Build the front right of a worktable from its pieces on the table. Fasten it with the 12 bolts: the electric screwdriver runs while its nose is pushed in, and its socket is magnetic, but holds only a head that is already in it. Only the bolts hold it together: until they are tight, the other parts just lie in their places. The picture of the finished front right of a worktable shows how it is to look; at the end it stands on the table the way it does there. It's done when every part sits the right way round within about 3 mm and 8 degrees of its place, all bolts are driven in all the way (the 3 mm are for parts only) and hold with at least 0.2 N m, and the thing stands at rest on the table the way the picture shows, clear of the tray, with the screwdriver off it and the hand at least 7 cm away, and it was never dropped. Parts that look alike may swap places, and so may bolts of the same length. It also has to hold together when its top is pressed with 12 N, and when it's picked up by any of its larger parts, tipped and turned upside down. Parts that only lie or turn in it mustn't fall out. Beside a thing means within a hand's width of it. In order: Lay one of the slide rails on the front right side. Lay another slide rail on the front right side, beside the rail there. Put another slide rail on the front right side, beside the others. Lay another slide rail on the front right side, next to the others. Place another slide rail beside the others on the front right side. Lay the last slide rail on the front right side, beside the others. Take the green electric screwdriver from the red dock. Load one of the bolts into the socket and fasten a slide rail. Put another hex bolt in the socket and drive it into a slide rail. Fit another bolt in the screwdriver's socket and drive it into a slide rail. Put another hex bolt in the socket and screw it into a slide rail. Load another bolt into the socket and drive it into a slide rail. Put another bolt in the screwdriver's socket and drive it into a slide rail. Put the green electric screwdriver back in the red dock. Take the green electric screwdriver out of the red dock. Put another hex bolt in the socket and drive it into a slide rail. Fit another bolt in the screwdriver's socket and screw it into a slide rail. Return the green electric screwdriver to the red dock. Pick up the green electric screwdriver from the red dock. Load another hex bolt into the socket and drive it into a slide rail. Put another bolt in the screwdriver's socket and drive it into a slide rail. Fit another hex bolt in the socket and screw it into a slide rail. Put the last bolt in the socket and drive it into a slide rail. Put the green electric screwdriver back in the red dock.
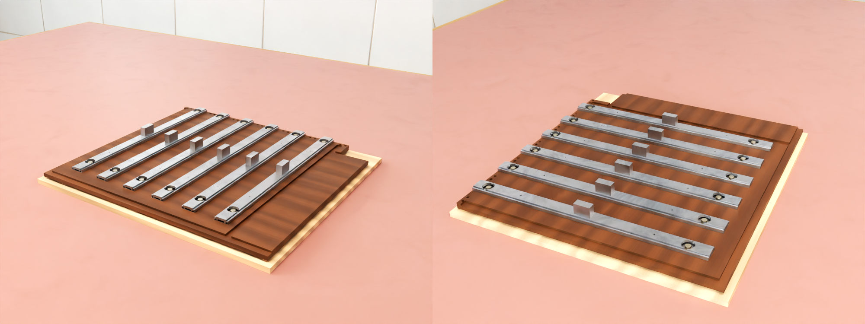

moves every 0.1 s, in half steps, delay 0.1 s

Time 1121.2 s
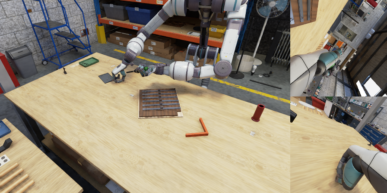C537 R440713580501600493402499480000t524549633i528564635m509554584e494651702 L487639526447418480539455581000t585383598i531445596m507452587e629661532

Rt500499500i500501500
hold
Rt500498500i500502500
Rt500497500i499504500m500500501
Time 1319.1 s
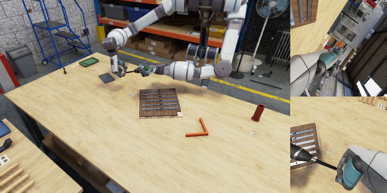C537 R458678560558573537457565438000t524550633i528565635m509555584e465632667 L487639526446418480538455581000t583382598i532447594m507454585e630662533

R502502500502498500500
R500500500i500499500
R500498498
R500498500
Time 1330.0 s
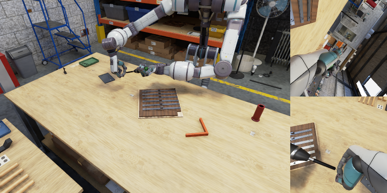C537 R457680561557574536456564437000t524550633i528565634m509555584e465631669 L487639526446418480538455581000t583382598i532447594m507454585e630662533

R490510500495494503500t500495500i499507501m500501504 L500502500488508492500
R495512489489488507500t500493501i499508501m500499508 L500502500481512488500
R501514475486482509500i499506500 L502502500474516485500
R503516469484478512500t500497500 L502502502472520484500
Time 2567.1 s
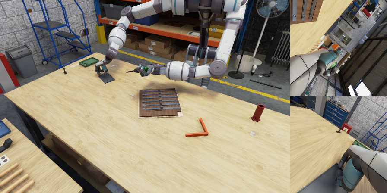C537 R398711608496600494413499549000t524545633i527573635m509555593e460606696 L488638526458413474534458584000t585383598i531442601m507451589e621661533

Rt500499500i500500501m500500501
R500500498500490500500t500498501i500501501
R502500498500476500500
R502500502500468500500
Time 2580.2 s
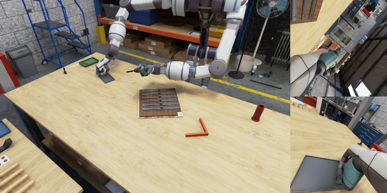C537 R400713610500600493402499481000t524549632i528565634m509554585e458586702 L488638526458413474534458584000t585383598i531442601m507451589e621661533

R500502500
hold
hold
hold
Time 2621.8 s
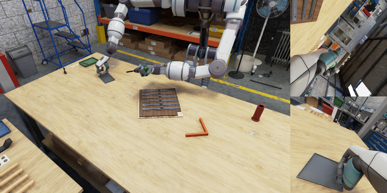C537 R402707608502600493410499457000t524549633i528565635m509554584e457576702 L488638526458413474534458584000t585383598i531442601m507451589e621661533

R509484486522510489500
R514494480524508487500
R520498477523504483500
R523498474520500479500e506576490
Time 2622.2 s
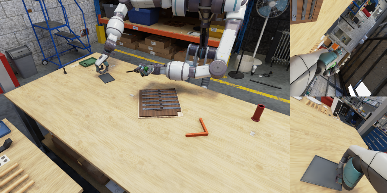C537 R404703605509599506408511463000t524549633i528564635m509554584e457581702 L488638526458413474534458584000t585383598i531442601m507451589e621661533

R526498472517496476500
R531498473515492474500
R530494471511490475500
R530494469509488475500
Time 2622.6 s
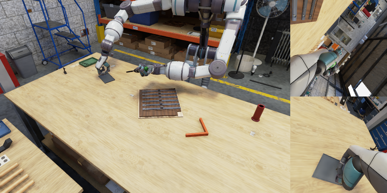C537 R410702600525595519412531463000t524549633i528564635m509554584e458595699 L488638526458413474534458584000t585383598i531442601m507451589e621661533

R532494468507488474500
R532492470505486474500
R531490473503484475500
R529488473501484477500
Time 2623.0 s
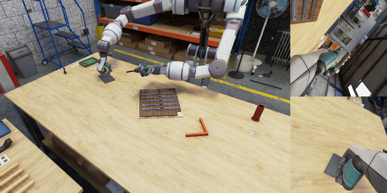C537 R418701594540588526424548457000t524549633i528564635m509554584e459605693 L488638526458413474534458584000t585383598i531442601m507451589e621661533

R531488475499484478500
R529486475499482476500
R527486476499482476500
R525486474497482476500
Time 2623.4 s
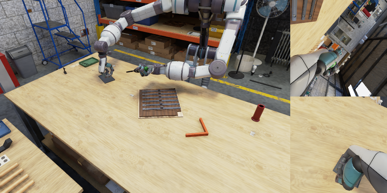C537 R425698589551580532439560448000t524549633i528564635m509554584e459612687 L488638526458413474534458584000t585383598i531442601m507451589e621661533

R525488476497484478500
R521490477498486482500
R515492482499490488500
R508496492501496494500
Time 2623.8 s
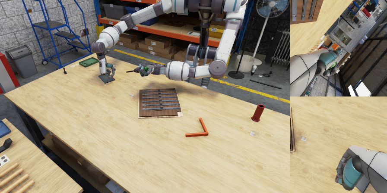C537 R430695584559572537456567440000t524549633i528564635m509554584e459617680 L488638526458413474534458584000t585383598i531442601m507451589e621661533

hold
hold
R500500500
hold
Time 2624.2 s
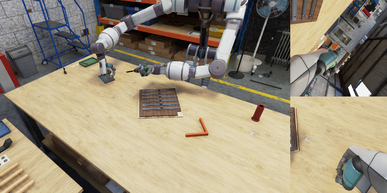C537 R431694583560570539459568440000t524549633i528564635m509554584e459618678 L488638526458413474534458584000t585383598i531442601m507451589e621661533

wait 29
Rt501504498
hold
hold
hold
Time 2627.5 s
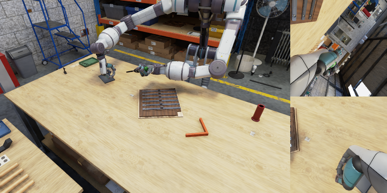C537 R431694583560570539459568440000t524550633i528565635m509554584e459618678 L488638526458413474534458584000t585383598i531442601m507451589e621661533

hold
hold
hold
hold
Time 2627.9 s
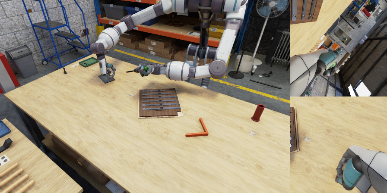C537 R431694583560570539459568440000t524550633i528565635m509554584e459618678 L488638526458413474534458584000t585383598i531442601m507451589e621661533

hold
hold
hold
hold
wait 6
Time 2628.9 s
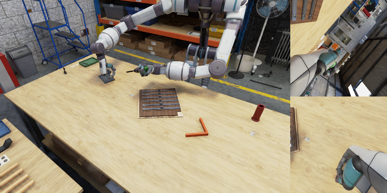C537 R431694583560570539459568440000t524550633i528565635m509554584e459618678 L488638526458413474534458584000t585383598i531442601m507451589e621661533

hold
hold
R505496497
R514490489502498498500
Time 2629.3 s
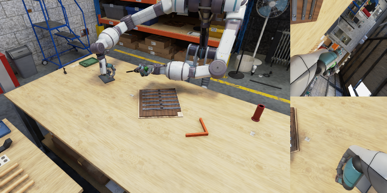C537 R431694583560570539459568440000t524550633i528565635m509554584e459618678 L488638526458413474534458584000t585383598i531442601m507451589e621661533

R526484480
R537478471503498497500
R542474466503498497500
R541474462505498497500
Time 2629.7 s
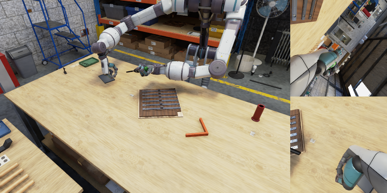C537 R438690578561568541461570440000t524550633i528565635m509554584e459619676 L488638526458413474534458584000t585383598i531442601m507451589e621661533

R541476462505496497500
R542474460503496495500
R543472462503498495500
R541472464503498497500
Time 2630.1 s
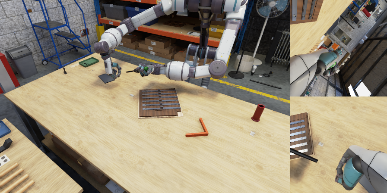C537 R446685570561566544464573442000t524550633i528565635m509554584e459622670 L488638526458413474534458584000t585383598i531442601m507451589e621661533

R538476467503498497500
R533478472503498497500
R528482477
R523486483
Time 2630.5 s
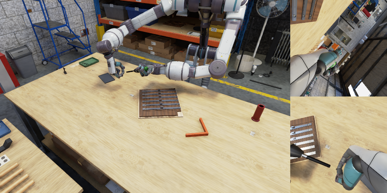C537 R454680563562564546466575443000t524550633i528565635m509554584e459624664 L488638526458413474534458584000t585383598i531442601m507451589e621661533

R516492488
hold
R502498500500500498500
hold
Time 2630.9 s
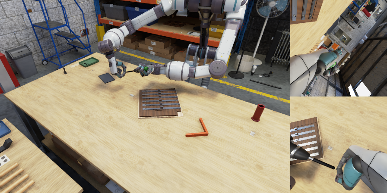C537 R457678561562563546466575443000t524550633i528565635m509554584e459625662 L488638526458413474534458584000t585383598i531442601m507451589e621661533

R500498500
hold
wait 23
Rt500503498
hold
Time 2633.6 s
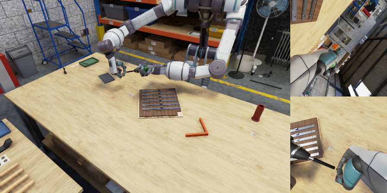C537 R457678561562563546466575443000t524550633i528565635m509554584e459625662 L488638526458413474534458584000t585383598i531442601m507451589e621661533

hold
hold
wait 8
R502500498498502502500
R503500497495504505500
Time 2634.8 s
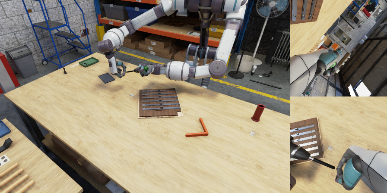C537 R457678561562563546466575443000t524550633i528565635m509554584e459625662 L488638526458413474534458584000t585383598i531442601m507451589e621661533

R505498497493504506500
R506498499493504506500
R504498499497502503500
R503498497500500500500
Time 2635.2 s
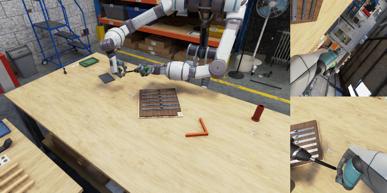C537 R458678561561568542462571441000t524550633i528565635m509554584e459624665 L488638526458413474534458584000t585383598i531442601m507451589e621661533

R502500498502498498500
R502500498503498497500
hold
R502498500503498497500
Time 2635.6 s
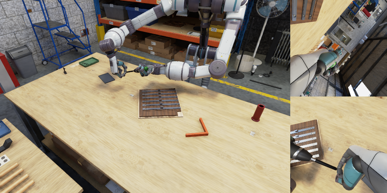C537 R458678560561566543463572442000t524550633i528565635m509554584e459625664 L488638526458413474534458584000t585383598i531442601m507451589e621661533

hold
R500500500503498497500
hold
R500500498503498497500
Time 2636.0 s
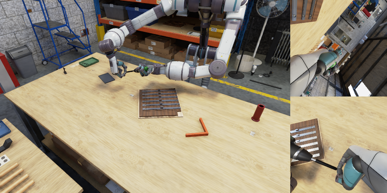C537 R458677560562564546466574443000t524550633i528565635m509554584e460625662 L488638526458413474534458584000t585383598i531442601m507451589e621661533

hold
R502500498503498497500
hold
R502500498502498498500
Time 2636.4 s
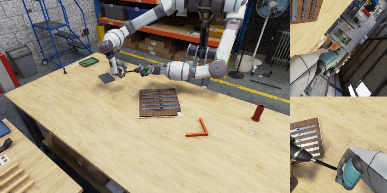C537 R458677560563562548468576444000t524550633i528565635m509554584e460625660 L488638526458413474534458584000t585383598i531442601m507451589e621661533

hold
hold
R500502502
hold
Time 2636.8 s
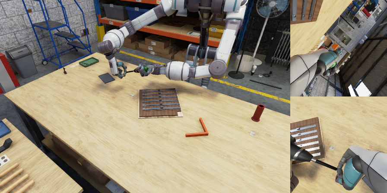C537 R458678560563561548469577444000t524550633i528564635m509554584e460626659 L488638526458413474534458584000t585383598i531442601m507451589e621661533

hold
hold
R502498500i501498499
R502498498
Rt501503498i500498499
